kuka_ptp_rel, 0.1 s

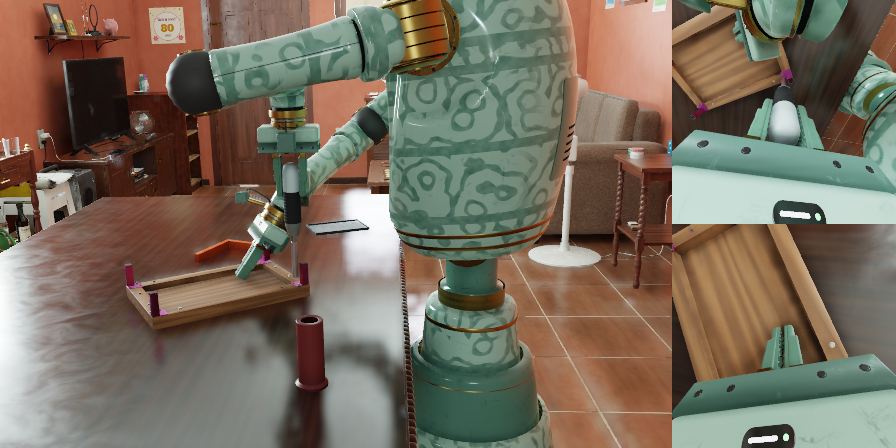R joints 56 12 -96 84 37 -57 -110, 462 63 26, 45 38 -81, 63 -77 -1, 4. L joints 83 34 -91 129 110 -108 57, 325 98 216, 1 -2 -100, -95 -30 0, 32. Torso joints 370. Base. Camera -227 1250 483, 36 -90 -26, -93 -37 -3

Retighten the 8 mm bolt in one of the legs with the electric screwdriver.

R: GRIP(7.1)
L: GRIP(22.6)
